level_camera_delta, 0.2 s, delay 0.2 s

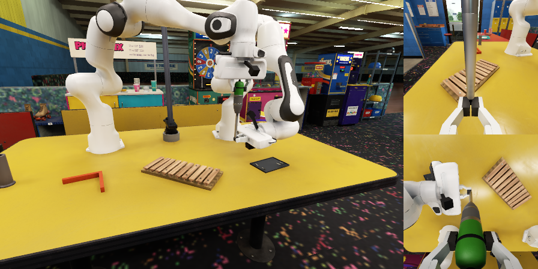R 143 61 777, -2 100 2, -95 -1 -31, 36. L 150 267 781, -95 11 -30, -30 0 95, 2. Camera 401, 0 30 95, 100 -1 0

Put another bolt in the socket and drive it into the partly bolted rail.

R500501500500500500464 L500500500500500500515
